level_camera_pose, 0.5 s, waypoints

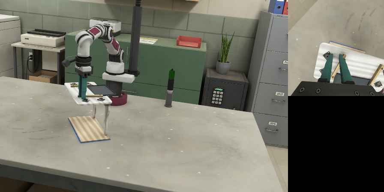R -230 462 1308, 0 100 1, -58 -1 82, 19. Camera 669, 3 32 95, 100 -9 0
R442615577500600501442499582019

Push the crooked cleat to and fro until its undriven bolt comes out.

R442615577499600501442499582028
